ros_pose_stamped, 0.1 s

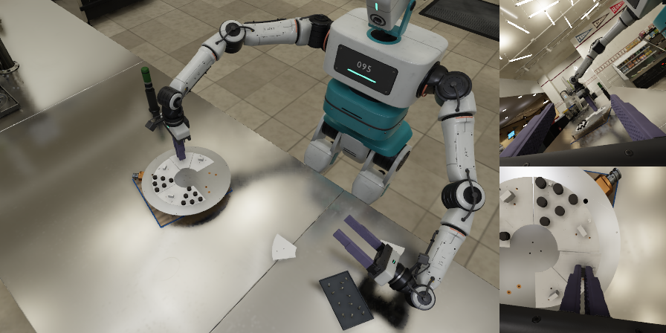R 598 -394 59, 0 0 -100, -23 -97 0, 7. L 510 226 158, 0 -97 26, -87 -13 -48, 100. Base. Camera 1085 381 1025, -49 -44 -76, -68 73 1
right_pose: {position: {x: 0.5984, y: -0.3941, z: 0.0594}, orientation: {x: -0.993, y: 0.115, z: -0.001, w: 0.002}}
right_gripper: {position: 0.0068}
left_pose: {position: {x: 0.5104, y: 0.2263, z: 0.1577}, orientation: {x: 0.306, y: -0.527, z: 0.687, w: 0.396}}
left_gripper: {position: 0.1001}
base: {forward: 0.0000, left: 0.0000, turn_left: 0.000}

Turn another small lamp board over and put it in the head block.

right_pose: {position: {x: 0.5991, y: -0.3920, z: 0.0574}, orientation: {x: -0.993, y: 0.115, z: -0.001, w: 0.002}}
right_gripper: {position: 0.0005}
left_pose: {position: {x: 0.5104, y: 0.2264, z: 0.1577}, orientation: {x: 0.305, y: -0.527, z: 0.687, w: 0.396}}
